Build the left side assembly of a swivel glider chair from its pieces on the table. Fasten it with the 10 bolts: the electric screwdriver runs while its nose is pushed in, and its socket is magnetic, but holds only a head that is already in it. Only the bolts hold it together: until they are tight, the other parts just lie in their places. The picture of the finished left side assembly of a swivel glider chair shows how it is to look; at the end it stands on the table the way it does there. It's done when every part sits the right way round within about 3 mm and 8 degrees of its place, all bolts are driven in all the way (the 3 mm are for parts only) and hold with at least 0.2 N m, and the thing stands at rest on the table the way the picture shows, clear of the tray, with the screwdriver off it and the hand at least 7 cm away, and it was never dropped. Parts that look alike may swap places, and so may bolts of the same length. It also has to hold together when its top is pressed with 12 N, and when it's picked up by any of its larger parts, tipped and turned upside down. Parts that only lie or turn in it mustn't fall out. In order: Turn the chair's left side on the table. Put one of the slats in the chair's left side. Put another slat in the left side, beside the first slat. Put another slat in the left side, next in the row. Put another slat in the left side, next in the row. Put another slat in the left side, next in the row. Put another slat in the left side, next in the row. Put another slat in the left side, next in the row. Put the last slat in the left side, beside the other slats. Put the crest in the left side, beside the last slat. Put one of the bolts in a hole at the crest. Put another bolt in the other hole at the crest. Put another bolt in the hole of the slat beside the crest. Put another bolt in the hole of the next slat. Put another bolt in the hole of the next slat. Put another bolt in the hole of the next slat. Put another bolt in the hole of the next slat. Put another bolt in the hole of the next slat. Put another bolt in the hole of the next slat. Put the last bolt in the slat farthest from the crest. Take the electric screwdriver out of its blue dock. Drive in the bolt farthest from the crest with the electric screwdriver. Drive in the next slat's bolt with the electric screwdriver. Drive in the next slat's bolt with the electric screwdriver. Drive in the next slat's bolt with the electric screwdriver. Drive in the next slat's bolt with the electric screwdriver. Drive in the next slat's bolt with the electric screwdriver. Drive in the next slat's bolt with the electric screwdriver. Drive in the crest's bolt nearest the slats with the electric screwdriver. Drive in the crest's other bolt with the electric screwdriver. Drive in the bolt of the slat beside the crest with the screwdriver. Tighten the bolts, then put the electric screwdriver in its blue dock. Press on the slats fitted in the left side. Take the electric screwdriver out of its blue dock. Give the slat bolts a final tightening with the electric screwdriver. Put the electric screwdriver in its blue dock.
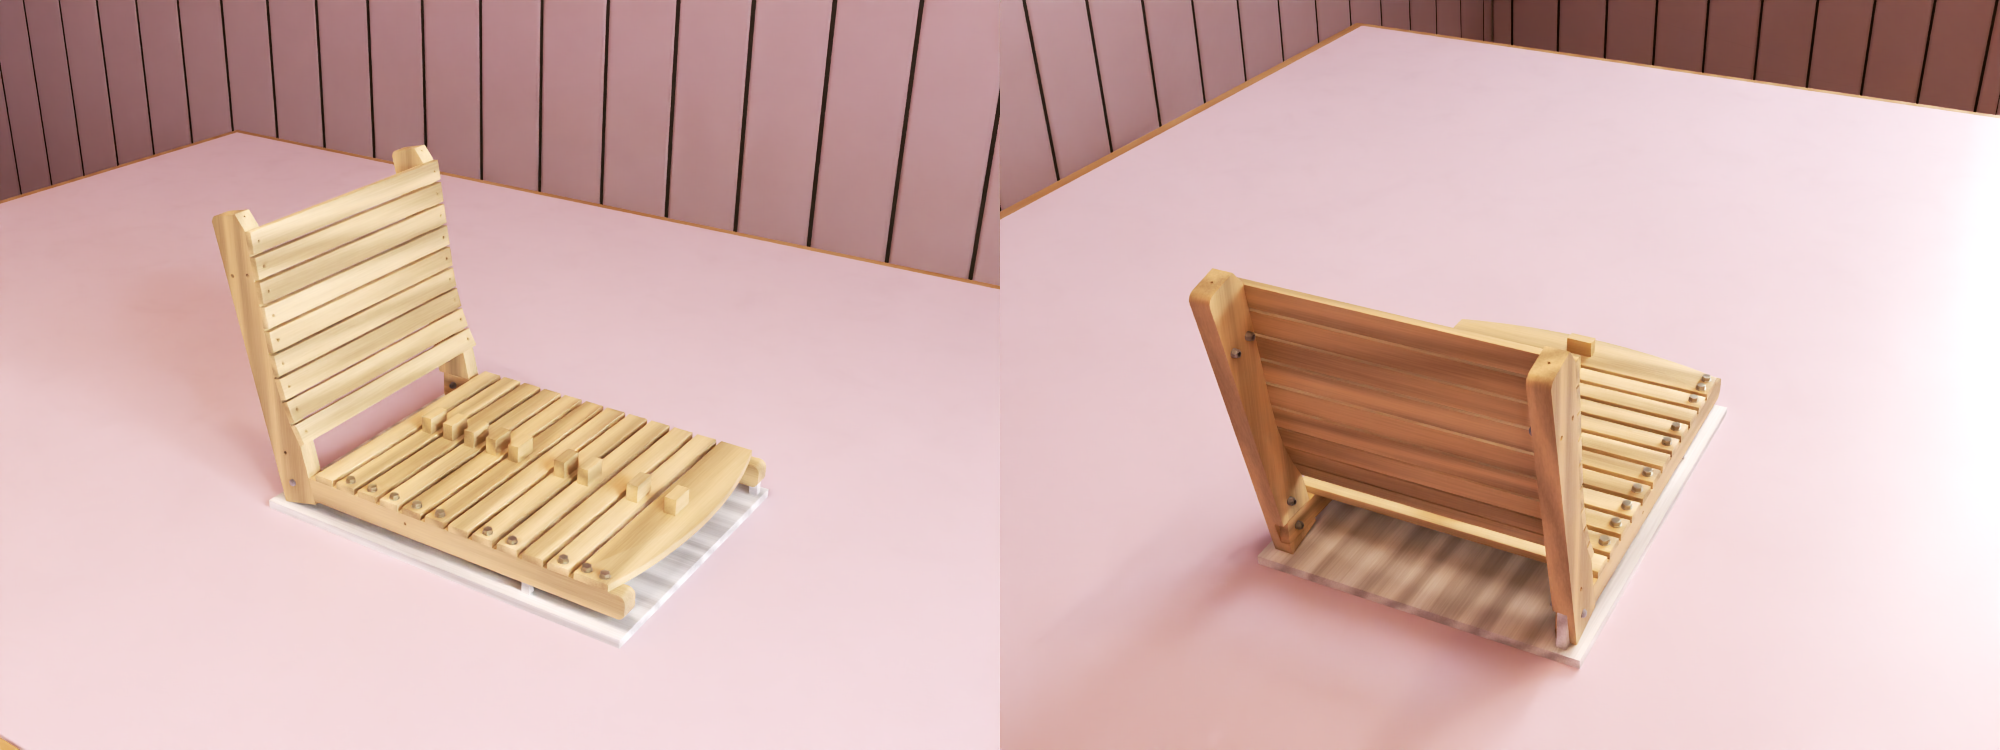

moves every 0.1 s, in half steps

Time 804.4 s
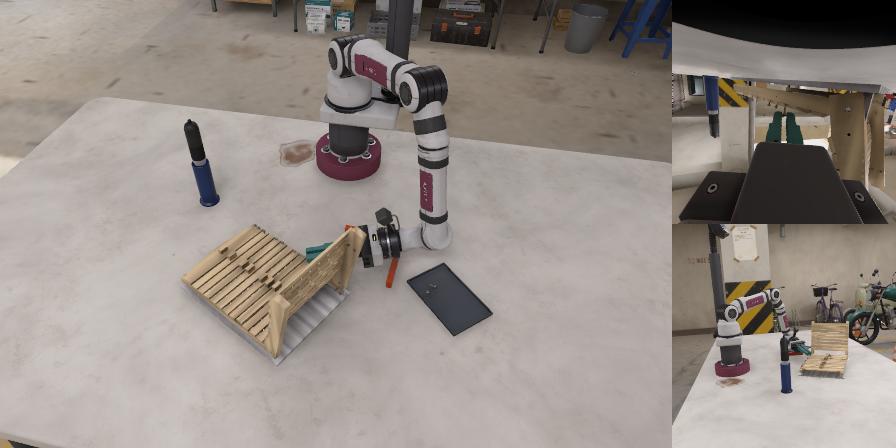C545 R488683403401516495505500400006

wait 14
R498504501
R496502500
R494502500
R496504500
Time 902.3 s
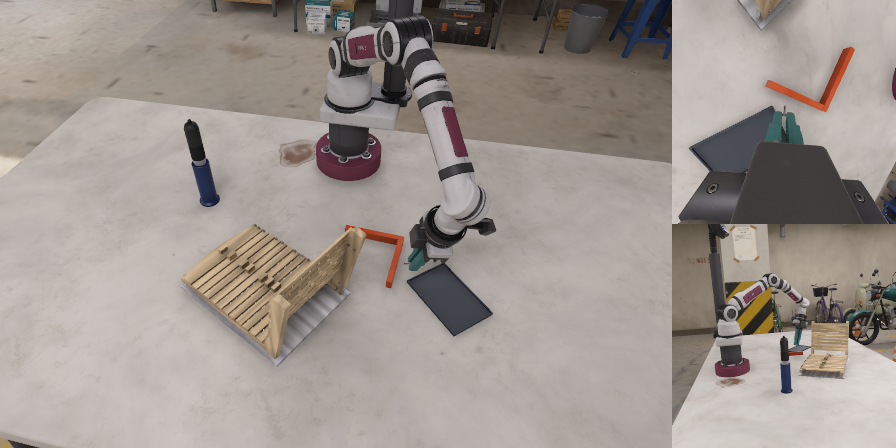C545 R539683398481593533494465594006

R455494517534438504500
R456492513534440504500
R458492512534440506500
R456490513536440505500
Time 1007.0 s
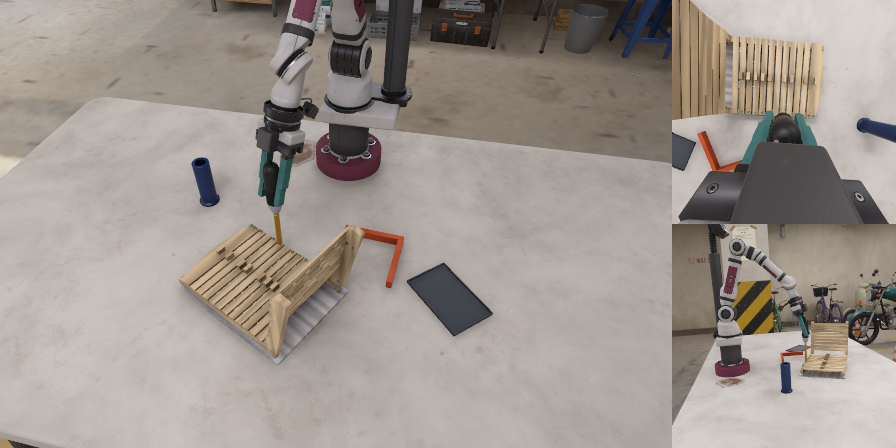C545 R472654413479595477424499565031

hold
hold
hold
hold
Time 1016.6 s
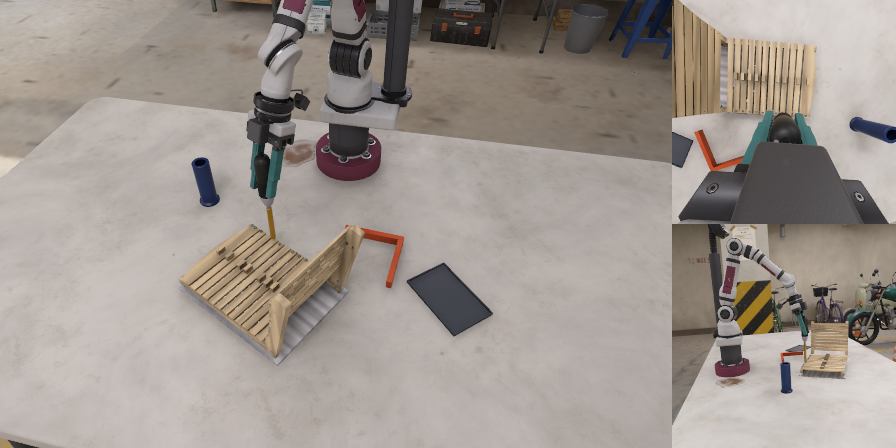C545 R468651415480595477424500565031

R501504502
R500504500
R499502498
R497502499
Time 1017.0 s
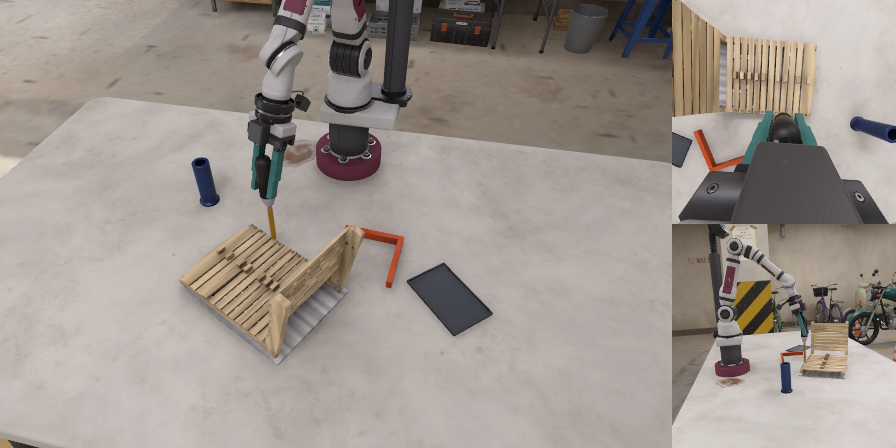C545 R468652416480595478424499565031

hold
R497502499
hold
hold
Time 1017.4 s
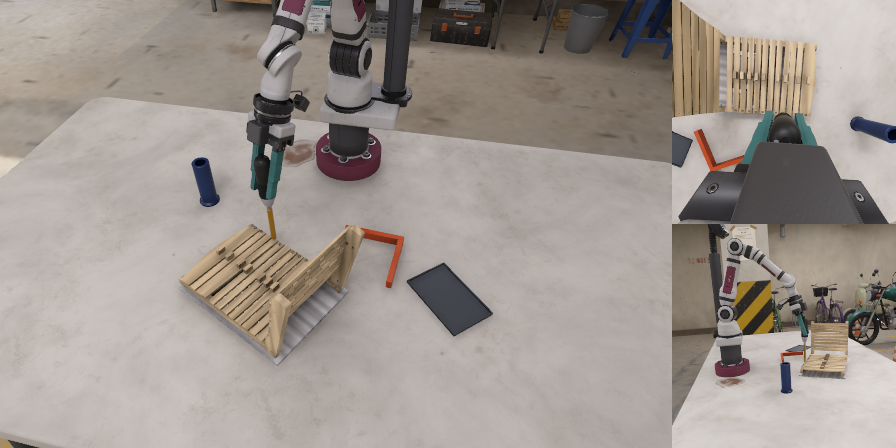C545 R468652415481596478424500565031

hold
hold
hold
hold
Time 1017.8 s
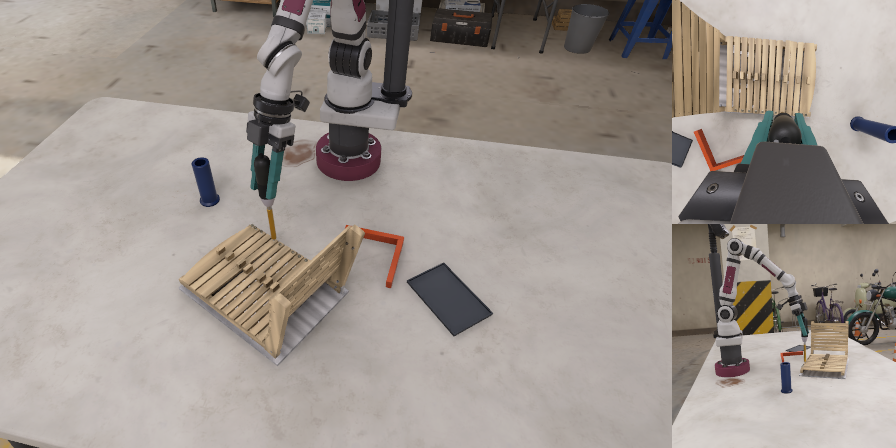C545 R468652415481596478424500565031

hold
hold
R500504500
R500506500
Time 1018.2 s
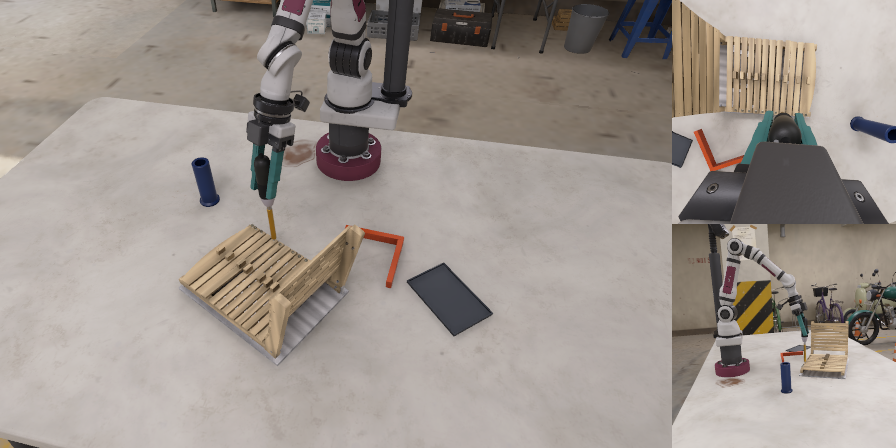C545 R468652415481596478424500565031

hold
R497506499
hold
R498506501
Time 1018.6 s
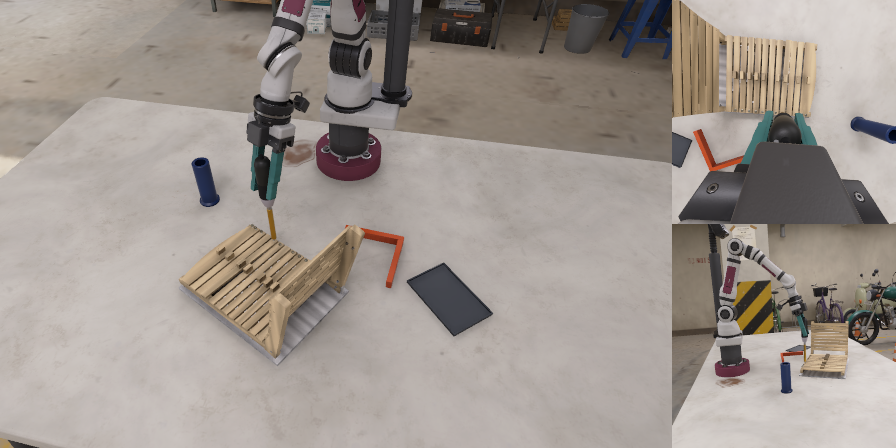C545 R468652415481596478424500565031

hold
R500506500
hold
hold
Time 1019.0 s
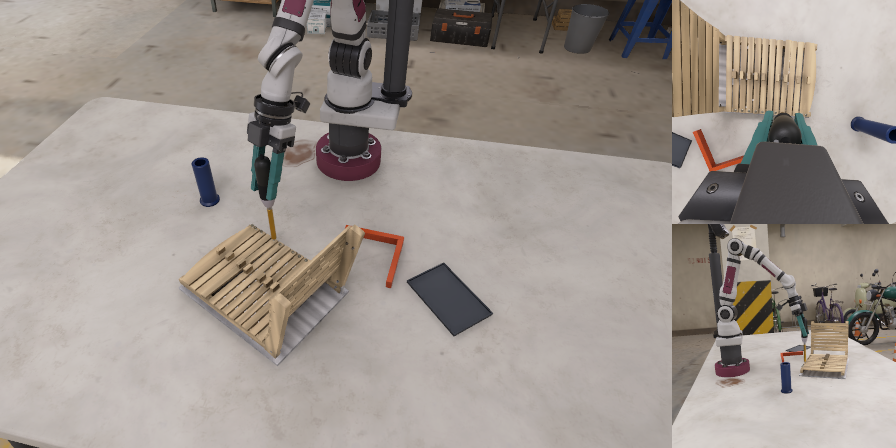C545 R468652415481596478424500565031

R497508499
hold
hold
hold
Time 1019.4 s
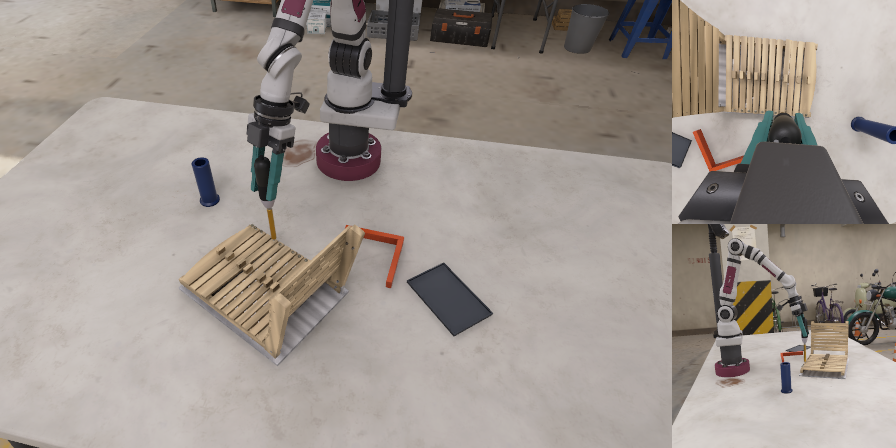C545 R468653415481596478424500565031

hold
hold
R500508500
hold
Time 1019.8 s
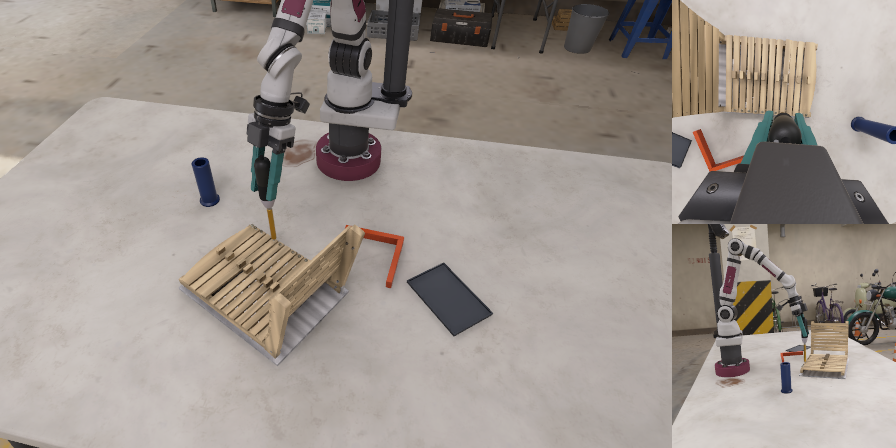C545 R468653415481596478424500565031

hold
hold
hold
hold
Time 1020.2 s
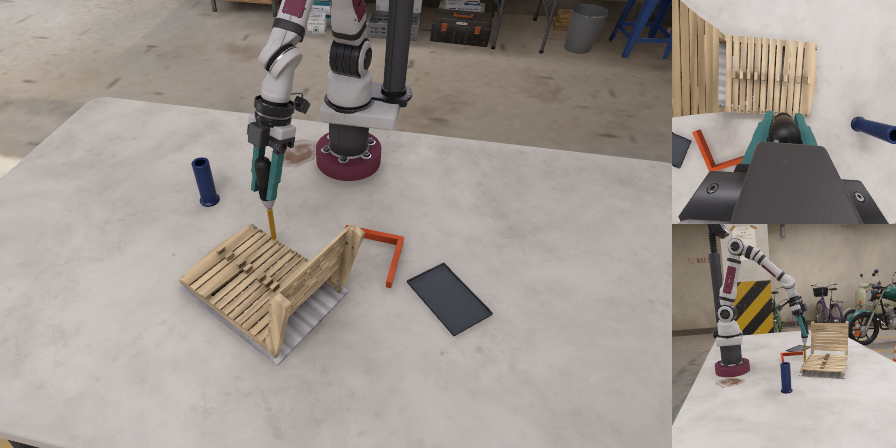C545 R468653415481596478424499565031

hold
hold
hold
hold
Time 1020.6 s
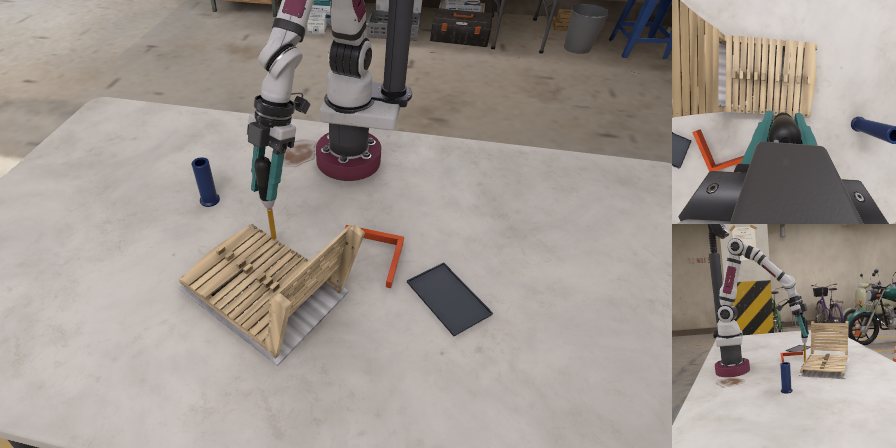C545 R468653415481596478424499565031

hold
R498508501
hold
hold
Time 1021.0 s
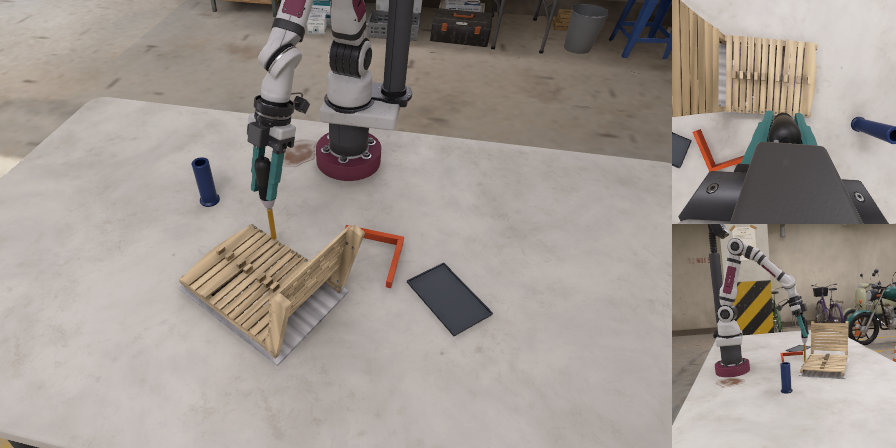C545 R468653415481596478424500565031

hold
hold
hold
hold
